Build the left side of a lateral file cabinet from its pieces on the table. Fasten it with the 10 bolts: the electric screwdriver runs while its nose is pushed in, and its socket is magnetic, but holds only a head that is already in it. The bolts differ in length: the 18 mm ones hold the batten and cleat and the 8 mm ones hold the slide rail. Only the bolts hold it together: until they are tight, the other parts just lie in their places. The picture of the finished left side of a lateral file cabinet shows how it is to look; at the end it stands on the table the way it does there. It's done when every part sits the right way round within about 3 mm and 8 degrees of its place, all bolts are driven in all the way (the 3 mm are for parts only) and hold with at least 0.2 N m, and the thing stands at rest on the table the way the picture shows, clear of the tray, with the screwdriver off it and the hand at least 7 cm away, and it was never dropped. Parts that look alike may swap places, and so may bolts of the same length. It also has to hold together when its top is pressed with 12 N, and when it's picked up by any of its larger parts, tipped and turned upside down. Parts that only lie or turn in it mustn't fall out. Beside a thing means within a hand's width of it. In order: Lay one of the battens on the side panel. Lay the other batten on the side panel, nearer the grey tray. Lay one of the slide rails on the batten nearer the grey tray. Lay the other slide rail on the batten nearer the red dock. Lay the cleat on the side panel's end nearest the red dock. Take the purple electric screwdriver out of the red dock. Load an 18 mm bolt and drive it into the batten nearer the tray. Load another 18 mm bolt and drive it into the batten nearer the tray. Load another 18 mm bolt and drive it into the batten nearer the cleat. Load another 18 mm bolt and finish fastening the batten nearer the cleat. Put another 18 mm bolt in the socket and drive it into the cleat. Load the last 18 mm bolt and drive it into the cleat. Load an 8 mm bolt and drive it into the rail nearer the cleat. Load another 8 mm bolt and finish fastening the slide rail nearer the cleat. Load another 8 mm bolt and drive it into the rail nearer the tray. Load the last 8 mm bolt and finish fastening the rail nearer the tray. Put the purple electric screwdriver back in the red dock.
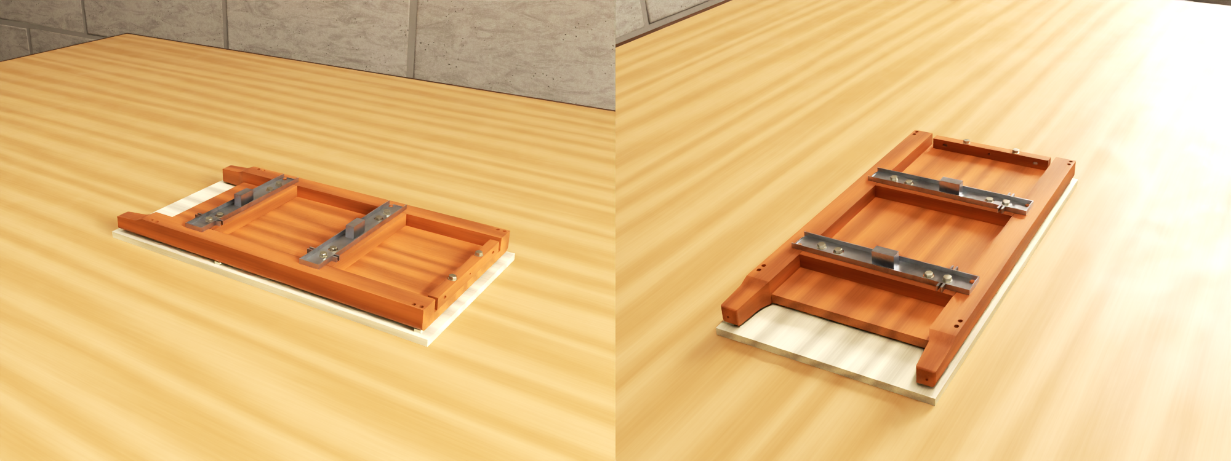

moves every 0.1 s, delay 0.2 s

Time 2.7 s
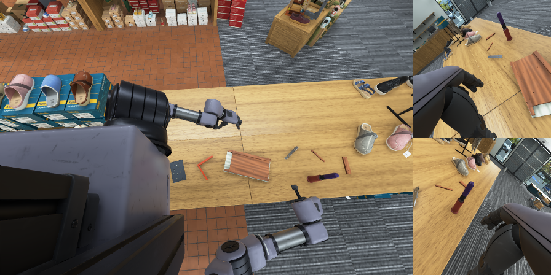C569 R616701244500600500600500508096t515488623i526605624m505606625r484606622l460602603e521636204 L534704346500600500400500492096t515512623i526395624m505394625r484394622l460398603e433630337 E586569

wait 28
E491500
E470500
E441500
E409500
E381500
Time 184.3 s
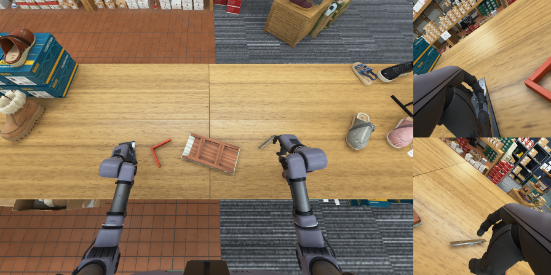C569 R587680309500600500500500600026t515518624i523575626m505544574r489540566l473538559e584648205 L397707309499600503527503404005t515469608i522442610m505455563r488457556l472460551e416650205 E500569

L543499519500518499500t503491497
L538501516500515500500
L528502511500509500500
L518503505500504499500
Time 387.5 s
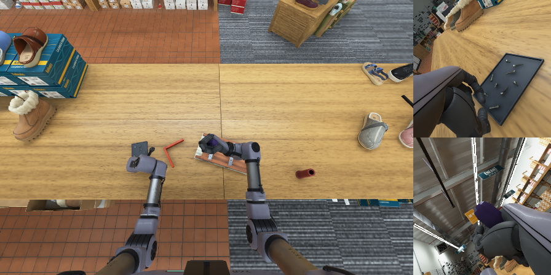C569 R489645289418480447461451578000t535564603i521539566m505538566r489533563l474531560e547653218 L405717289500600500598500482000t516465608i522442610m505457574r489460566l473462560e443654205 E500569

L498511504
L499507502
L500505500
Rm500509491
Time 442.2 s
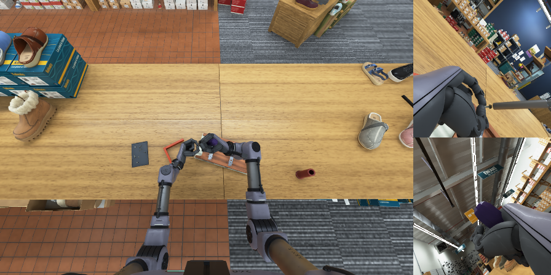C569 R489644289418480447461451578000t535564603i521539566m505538566r489533562l474531559e547653218 L488694311593513535537486408000t515459607i521448609m505457567r488459559l473461554e454653197 E500569

Rr500508491
Rr500508491 L500500500
Rr500508491l498509488
Rm501509492r500508491
Rr500508491 B500500496
Rr500508491 B499500484
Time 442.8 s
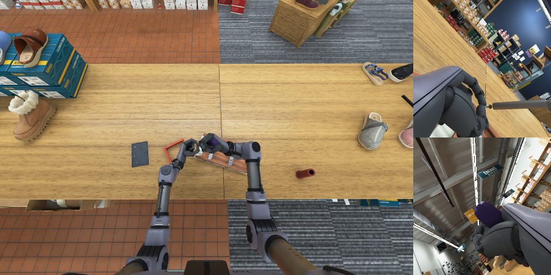C569 R489644289418480447461451578000t535564603i521539566m505538566r489533562l474531559e547653218 L488693311593513535536487408000t515459607i521448609m505457567r488459559l473461554e454653197 E500569

Rr500508491 B499501466
Rr500508491 B499502449
Rr500508491 B498503441
Rr500508491 B498502440
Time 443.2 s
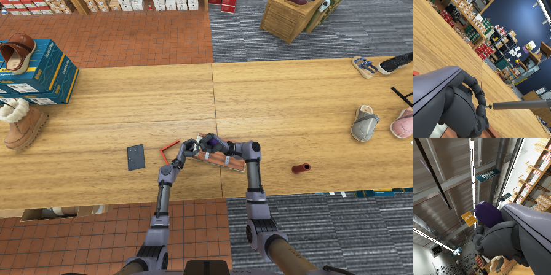C569 R491643293416480449463451579000t535564603i521539566m505538566r489533562l474531559e546651221 L490692315594513532534487407000t515459607i521448609m505457567r488459559l473461554e453652200 E500569

Rr500508491 B498502447
Rr500508491 B499501459
Rr500508491 B499501476
Rr500508491
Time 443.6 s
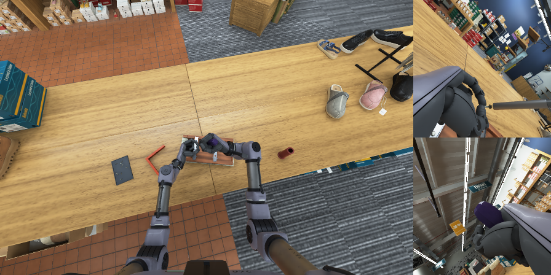C569 R492642291417480448462452579000t535564603i521539566m505538566r489533562l474531559e548651219 L491692313593513533535487407000t515459607i521448609m505457567r488459559l473461554e455651198 E500569

hold
hold
hold
hold
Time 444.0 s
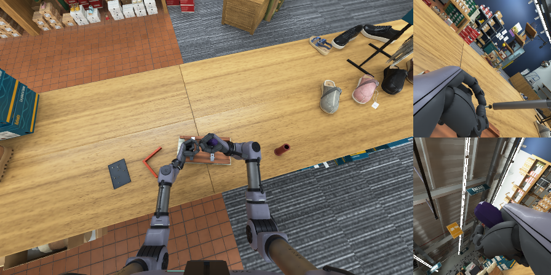C569 R488643291417480447462451579000t535564603i521539566m505538566r489533562l474531559e545651219 L487692313593513534536487408000t515459607i521448609m505457567r488459559l473461554e452652199 E500569

hold
Lt502498500
hold
Rr500508492 Li500504498
Rr500508492 Lt501498499
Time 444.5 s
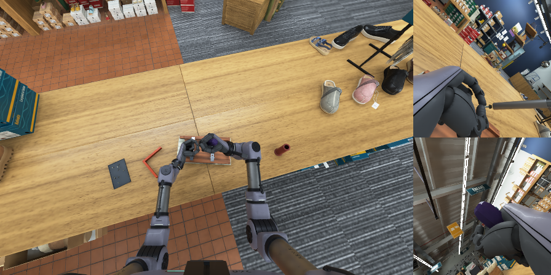C569 R495641292418480447461451578000t535564603i521539566m505538566r489533562l474531559e552650220 L494691314593513534536487408000t515459607i521448609m505457567r488459559l473461554e459650200 E500569

hold
hold
hold
Rr500508491
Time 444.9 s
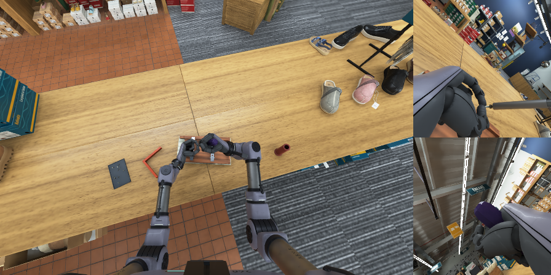C569 R495641292418480447461451578000t535564603i521539566m505538566r489534563l474531559e552650220 L494691314593513534536487408000t516459608i521449609m505457567r488459559l473461554e459650200 E500569

Rr500508491 Li500503498
Rr500508491
Rr500508491
Rr500508491
Rr500508491
Rr500508491
Rr500508491
Rr500508491
Rr500508491
Rr500508491
Rr500508491
Rr500508491
Rr500508491
Rr500508491
Rr500508491
Rr500508491
Rr500508491
Rr500508491
Rr500508491 L500501501
Rr500508491 L501502503501500500500
Rr500508491 L501502503
Rr500508491 L501501503501500500500
Rr500508491 L501500501
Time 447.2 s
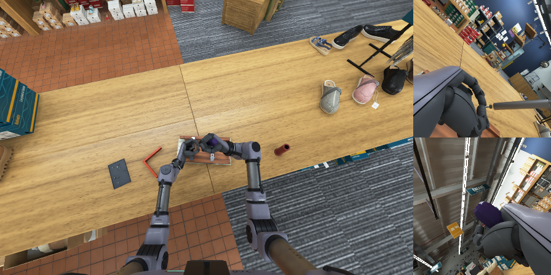C569 R488643291417480447462451579000t535564603i521539566m505538566r489534562l474531559e544651219 L487693314593513534536487407000t516459608i521449609m505457567r488459559l473461554e451652200 E500569

Rr500508491
Rr500508491
Rr500508491
Rr500508491
Rr500508491
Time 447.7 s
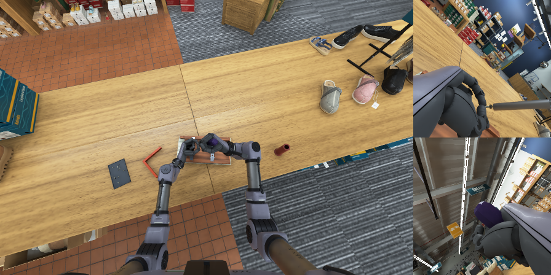C569 R495641292418480447461451578000t535564603i521539566m505538566r489534562l474531559e552650220 L494691315593513535536488408000t516459608i521449609m505457567r488459559l473461554e459651201 E500569

Rr500508491
Rr500508491 L500499500
Rr500508491
Rr500508491 L501499499t500497499
Rr500508491 L501498499
L501498499501501500500
L500498499
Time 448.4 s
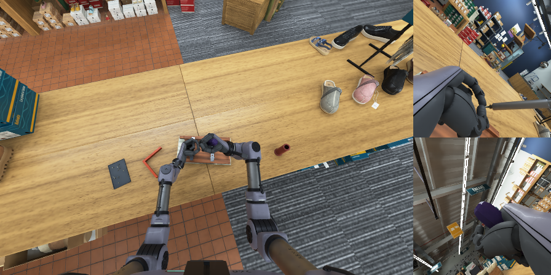C569 R495641292418480447461451578000t535564603i521539566m505538566r489534562l474531559e552650220 L494691315593513535536488408000t516459608i521449609m505457567r488459559l473461554e459651201 E500569

L500498500t501498499
L500498500
L500499501498503502500
L500501502497508503500
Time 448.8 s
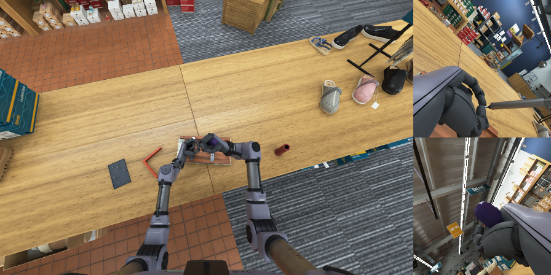C569 R495641292418480447461451578000t535564603i521539566m505538566r489534562l474531559e552650220 L494690314593512534535489407000t515459608i521449609m505457567r488459559l473461554e459651200 E500569

Rr500508490 L500500502496511503500
Rr500508490 L500498501496512503500
L500498501497512504500
Rr500508491 L500500501497512504500
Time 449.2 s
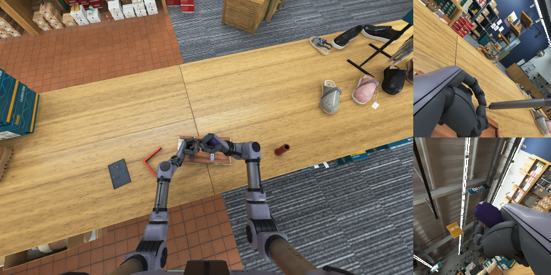C569 R495641292418480447461451578000t535564603i521539566m505538566r489533562l474531559e552650220 L495690314596517522524485404000t515459608i521449609m505457567r488459559l473461554e457651203 E500569

Rr500508491 L500499502496512503500
Rr500508491 L500498501496512503500
Rr500508491 L499499502496511503500
Rr500508491 L499500502497511504500
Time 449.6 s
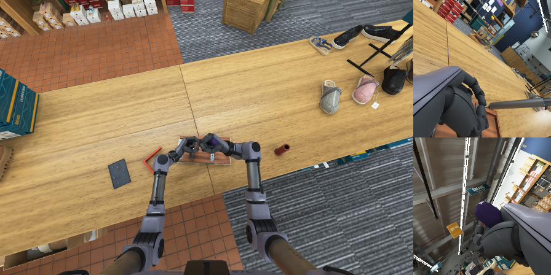C569 R495641292418480447461451578000t535564603i521539566m505538566r489533562l474531559e552650220 L495690314597523503508481402000t515459608i521449609m505457567r488459559l473461554e454651209 E500569

Rr500508491 L500500501497512504500
Rr500508491 L501498501496512504500
Rr500508491 L500499502496512503500
Rr500508491 L500500502496512503500
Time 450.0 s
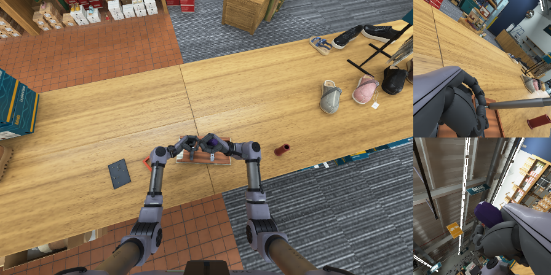C569 R495641292418480447461451578000t535564603i521539566m505538566r489533562l474531559e552650220 L495690314595528485492476403000t515459608i521449609m505457567r488459559l473461554e452651217 E500569

Rr500508491 L500500501496512504500
Rm501509493r500508491 L500498500497511504500
Rr500508491 L500499501497511503500
Rr500508491 L500500502496512503500
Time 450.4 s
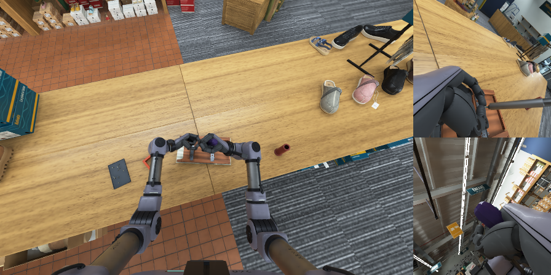C569 R495641292418480447461451578000t535564603i521539566m505538566r489533562l474531559e552650220 L494690313589531467477469408000t515459608i521449609m505457567r488459559l473461554e450649226 E500569

Rr500508491 L500499503496512504500
Rr500508491 L502498502496512504500
Rr500508491 L502499501497511503500
Rm501509492r500508491 L501500502497512503500
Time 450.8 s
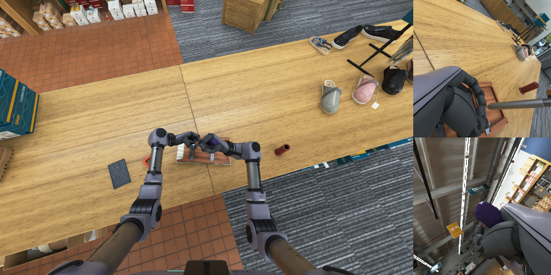C569 R495641292418480447461451578000t535564603i521539566m505538567r489533562l474531559e552650220 L494690313581533451463463415000t515459608i521449609m505457567r488459559l473461554e450646236 E500569

Rr500508491 L501500501496512504500
Rr500508491 L501498501496512504500
Rr500508491 L501499501497512504500t502498499
Rr500508491 L500501502497511504500
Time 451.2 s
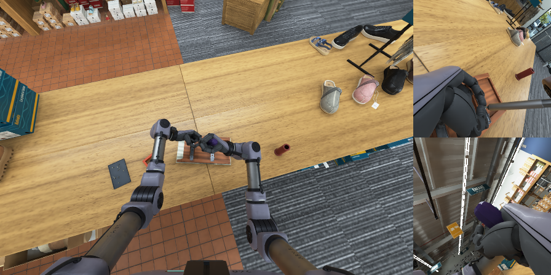C569 R495641292418480447461452578000t535564603i521539566m505538566r489533562l474531559e552650220 L494690313569533436451456425000t515459608i521449609m505457567r488459559l473461554e452641247 E500569

Rr500508491 L500500501497511503500
Rr500508491 L501498500497512503500
Rr500508491 L501500500498508503500
Rr500508491 L500502501
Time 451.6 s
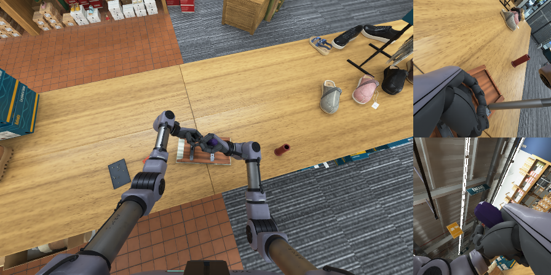C569 R495641292418480447461452578000t535564603i521539566m505538566r489533562l474531559e552650220 L494690313555532423441450436000t516459608i521449609m505457567r488459559l473461554e454634258 E500569

Rr500508491 L499503501
Rm501509491r500508491 L499502501500500500500
Rr500508491 L499501501
hold
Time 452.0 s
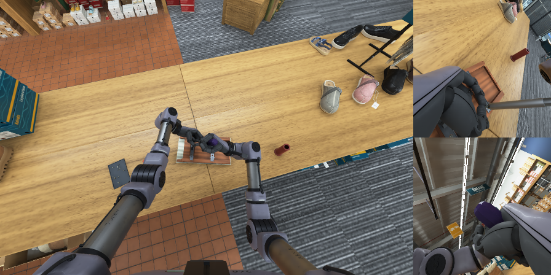C569 R488643291417480447462452579000t535564603i521539566m505538566r489533562l474531559e545651219 L487692312551532420439448440000t516459608i521449609m505457567r488459559l473461554e448630263 E500569

Rl498509487
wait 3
Rr500508492
Rr500508492
Rr500508492
hold
L500500500500499500500
Rr500508491 L500500500502493498500
Rr500508491 L499501499504487496500
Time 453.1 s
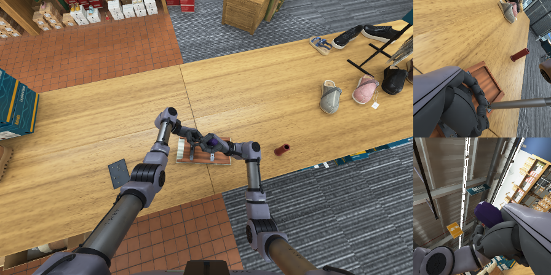C569 R495641292418480447461451578000t535564603i521539566m505538566r489534563l474531559e552650220 L493691313551532420439448440000t516459608i521449609m505457567r488459559l473461554e455628264 E500569

Rr500508491 L497502497505484496500
Rr500508491 L497500498505483495500
Rr500508491 L498500499505483495500
Rr500508491 L498501498504484495500
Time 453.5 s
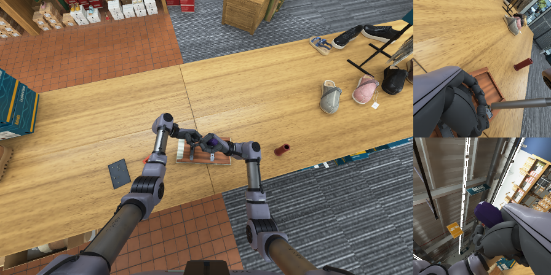C569 R488643291417480447462451579000t535564603i521539566m505538566r489534562l474531559e545651219 L487692312564534431447454429000t516459608i521449609m505457567r488459559l473461554e446639252 E500569

Rr500508491 L499500498504484495500
Rr500508491l498509488 L499500498505484495500
Rr500508491 L499500498505483495500
Rr500508491 L499501498505483495500
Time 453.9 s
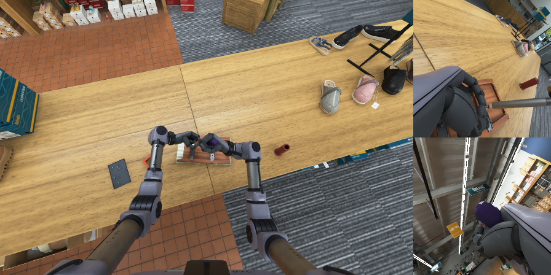C569 R495641292418480447461451578000t535564603i521539566m505538566r489534562l474531559e552650220 L493691313581533451464463415000t516459608i521449609m505457567r488459559l473461554e450646237 E500569

Rr500508491 L500501498505484495500
Rr500508491 L500500498505483495500
Rr500508491 L500500498505483495500
Rr500508491 L500501497505484495500
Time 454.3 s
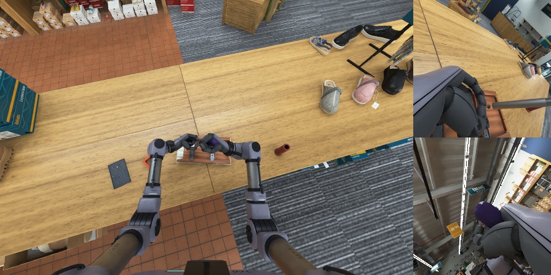C569 R488643291417480447462451578000t535564603i521539566m505538566r489534562l474531559e545651219 L487692313592530475483472406000t516459608i521449609m505457567r488459559l473461554e443651223 E500569

Rr500508491 L500501498505484495500
Rr500508491 L500501498505484495500
Rr500508491 L501501498505484495500
Rr500508491 L501501498505484495500
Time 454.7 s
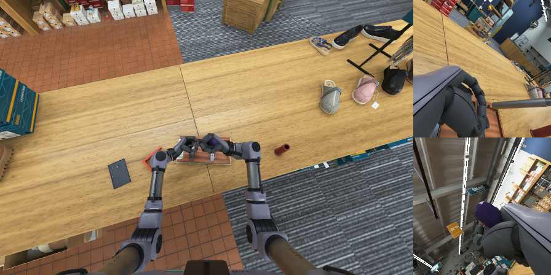C569 R495641292418480447461451578000t535564603i521539566m505538566r489534562l474531559e552650220 L493691314597524500506479402000t516459608i521449609m505457567r488459559l473461554e453651211 E500569

Rr500508491 L501500498505483495500
Rr500508491 L501501498504484495500
Rr500508491 L500501499502490497500
Rr500508491 L500500500501497499500t500498499
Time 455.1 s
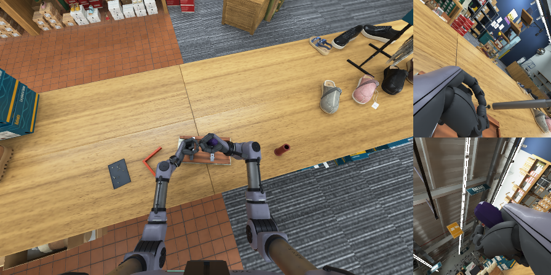C569 R495641292418480447461451578000t535564603i521539566m505538566r489534562l474531559e552650220 L494690314595516526528485405000t516459608i521449609m505457567r488459559l473461554e457651202 E500569

Rr500508491 L500500501
Rm501509492r500508491
Rr500508491 L500500500t501497499
Rr500508491
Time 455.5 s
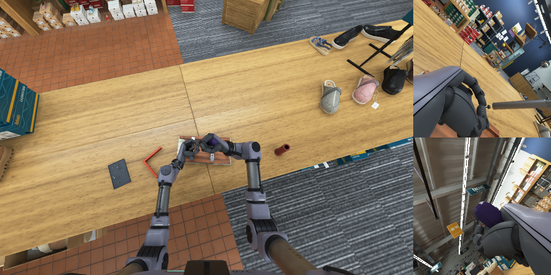C569 R495641292418480447461451578000t535564603i521539566m505538566r489534562l474531559e552650220 L494691314593513534536487408000t516459608i521449609m505457567r488459559l473461554e459650199 E500569

Rr500508491
Rr500508491
Rr500508491
Rr500508491
Rr500508491
Rr500508491
Rr500508491
Rr500508491
Rr500508491
Rr500508491
Rr500508491
Rr500508491
Rr500508491
Ri500506493r500508491
Ri500506493r500508491
Ri500506493r500508491
Ri500506493r500508491
Ri500506493r500508491
Ri500506493r500508491
Ri500506493r500508491
Ri500506493r500508491
Rr500508491 L501500501
Rr500508491 L502500503501500500500
Rr500508491 L502499503
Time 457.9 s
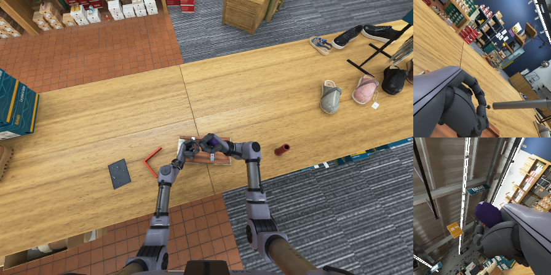C569 R495641292418480447461451578000t535564603i521539566m505538566r489534562l474531559e552650220 L494691314593513534536487408000t516459608i521449609m505457567r488459559l473461554e459651200 E500569

Rr500508491 L501498501
Rr500508491 L501497499
Rr500508491 L501497499
Rr500508491 L501498499
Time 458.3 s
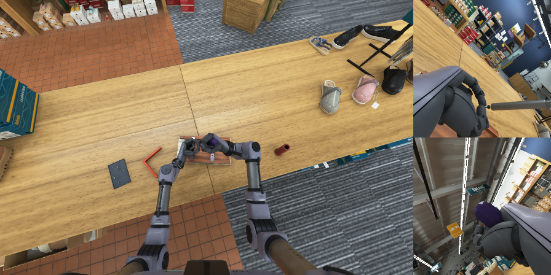C569 R495641292418480447461451578000t535564603i521539566m505538566r489534562l474531559e552650220 L494690315593513534536487407000t516459608i521449609m505457567r488459559l473461554e459651200 E500569

Rr500508491 L500498499
Rr500508491
Rr500508491 L501499500
Rr500508491 L500500501499504501500
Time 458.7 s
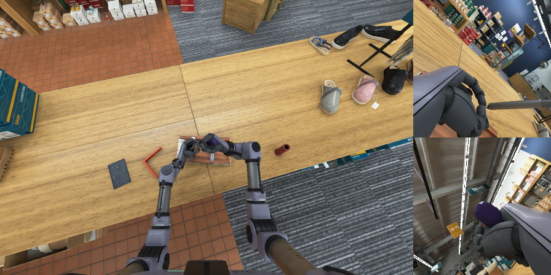C569 R495641292418480447461451578000t535564603i521539566m505538566r489534562l474531559e552650220 L494689314593513534536487407000t516459608i521449609m505457567r488459559l473461554e460650199 E500569

Rr500508491 L499500501497509503500
Rr500508491 L499499502496511504500
Rr500508491 L500498502496512503500
Rr500508491 L500499501497512503500
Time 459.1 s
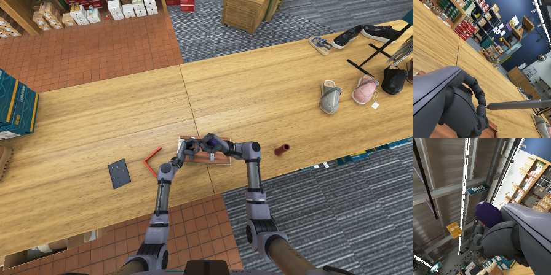C569 R488643291417480447462451579000t535564603i521539566m505538566r489534562l474531559e544651219 L488691313595516525528486405000t515459608i521449609m505457567r488459559l473461554e451652200 E500569

Rr500508491 L499500502497512504500
Rr500508491 L500499502496511504500
Rr500508491 L500498501496511503500
Rr500508491 L500498501496512503500
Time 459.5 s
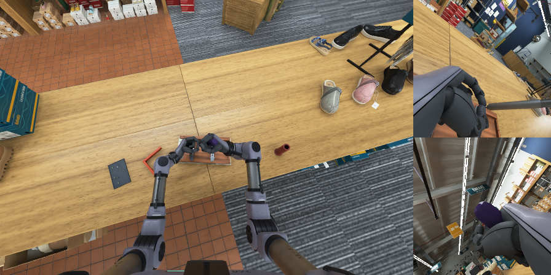C569 R488643291417480447462451579000t535564603i521539566m505538566r489534562l474531559e545651219 L488691313597522507512481402000t515459608i521449609m505457567r488459559l473461554e448652207 E500569

Rr500508491 L499500502497512504500
Rr500508491 L500500502497512504500
Rr500508491 L501498501496511503500
Rr500508491 L501499501496511503500
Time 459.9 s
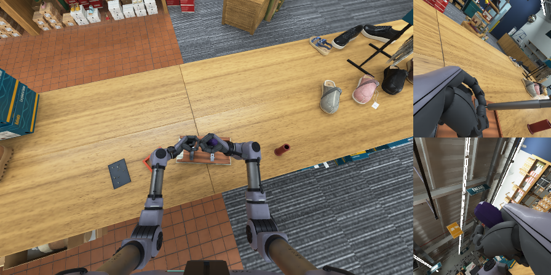C569 R495641292418480447461451578000t535564603i521539566m505538566r489534562l474531559e552650220 L495689314596527490496476403000t516459608i521449609m505457567r488459559l473461554e452651215 E500569

Rr500508491 L500501501497512503500
Rr500508491 L500500501497512503500i500504498
Rr500508491 L501498501496512504500
Rr500508491 L501498501496512504500
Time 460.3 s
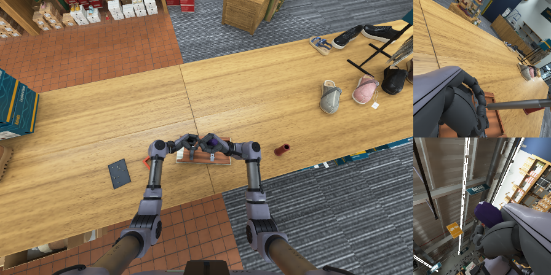C569 R488643291417480447462452579000t535564603i521539566m505538566r489534562l474531559e544651219 L488690312591530471480471406000t516459608i521449609m505457567r488459559l473461554e444651223 E500569

Rr500508491 L501500502496512503500
Rr500508491 L501500502497511503500
Rr500508491 L501498501497511504500
L501499501496512504500
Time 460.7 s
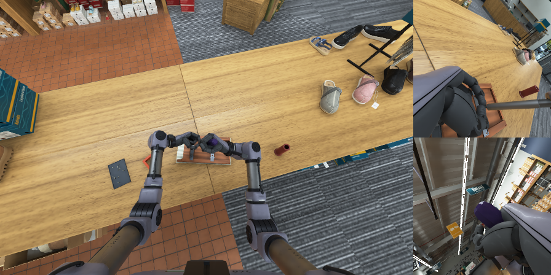C569 R495641292418480447461452579000t535564603i521539566m505538566r489534562l474531559e552650220 L495689313583532455466464413000t516459608i521449609m505457567r488459559l473461554e451647233 E500569

L501501502496512504500
Rr500508490 L501500502497512504500
Rr500508490 L501498501497512503500
Rr500508491 L501499501496511503500
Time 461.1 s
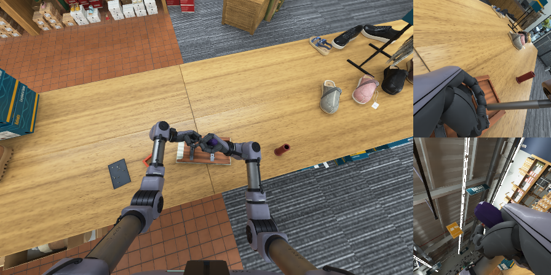C569 R495641292418480447461452579000t535564603i521539566m505538566r489534562l474531559e552650220 L495689313572533439454457422000t516459608i521449609m505457567r488459559l473461554e452643243 E500569

Rm501509491r500508491 L501501502496511504500
Rr500508491 L501500502497512504500
Ri500506492r500508491 L501498501497512503500
Rm501509491r500508491 L501499501498508502500
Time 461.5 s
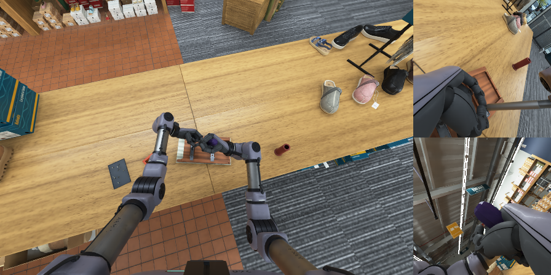C569 R495641292418480447461452579000t535564603i521539566m505538566r489533562l474531559e552650220 L494689313559532426444451434000t516459608i521449609m505457567r488459559l473461554e454636255 E500569

Rr500508491 L500501501
Rr500508491 L499503500
Rr500508491 L499503500
Rr500508491
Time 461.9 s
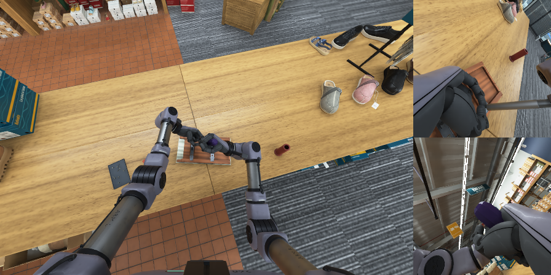C569 R491644289417480447461452579000t535564603i521539566m505538566r489533562l474531559e547653217 L490691310551532420439448441000t516459608i521449609m505457567r488459559l473461554e451632260 E500569

Rm501509492r500508491 L500501501
Rm501509492r500508491
Ri500506493m501509492r500508491
Rm501509492r500508491
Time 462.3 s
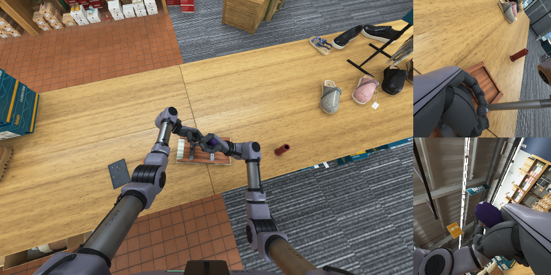C569 R495641292418480447461452578000t535564603i521539566m505538566r489533562l474531559e552650220 L494689313551532420439448440000t516459608i521449609m505457567r488459559l473461554e456629264 E500569

Rm501509492r500508491
Rr500508491
Rr500508491
Rr500508491
Rr500508491
Rr500508491
Rr500508491
Rr500508491
Rr500508491
hold
Rr500508492
Rr500508492
hold
Rr500508491
Rr500508491
Rr500508491
Rr500508491
Rr500508491
Rm501509491r500508491
Rm501509491r500508491
Rr500508491
Rr500508491
Rr500508491
Rr500508491 Lt500497499
Rm501509492r500508491
Rm501509492r500508491
Rm501509492r500508491 Lt501497499
Rr500508491
Rr500508491
Rr500508491
Rr500508491
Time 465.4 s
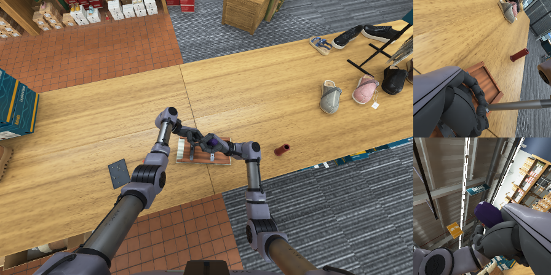C569 R495641292418480447461452578000t535564603i521539566m505538566r489533562l474531559e552650220 L494690313551532420439448440000t515459608i521449609m505457567r488459559l473461554e456629264 E500569

Rr500508491 Lt501498499i500502498
Rr500508491 Lt500499500i500501500
Rr500508491 Lt500501500i500499500
Rr500508491
Rr500508491 Lt500502500i500498500
Rr500508491 Lt500502500i500498500
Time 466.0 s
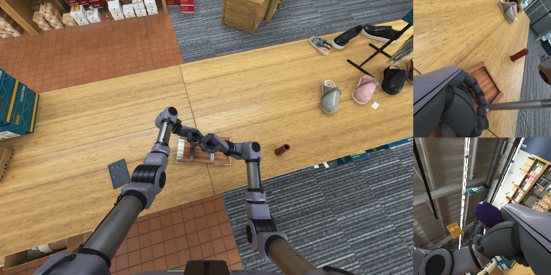C569 R495641292418480447461452578000t535564603i521539566m505538566r489533562l474531559e552650220 L494690313551532420439448440000t515460608i521449609m505457567r488459559l473461554e456629264 E500569

Rr500508491 Lt500505500i500495500
Rm501509491r500508491 Lt500506500i500493500m500500503r500501503l500501503
Rm501509491r500508491 Lt500504500m500500505r500501505l500501504
Rr500508491 Lm500500506r500501505l500501504
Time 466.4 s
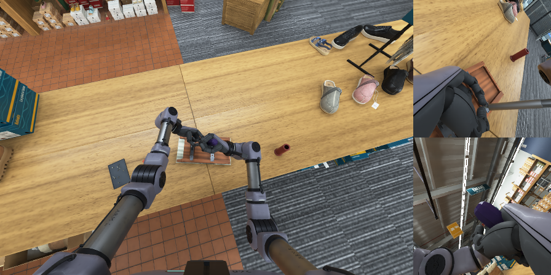C569 R495641292418480447461451578000t535564603i521539566m505538566r489533562l474531559e552650220 L494690313551532420439448440000t515463608i522445609m505457567r488459559l473461554e456629264 E500569

Rr500508491 Lr500500504l500500503
Rr500508491 Lm500500503
R502501500500500499500m501509492r500508491
R507504501498500497500m501509492r500508491 Ll500500501
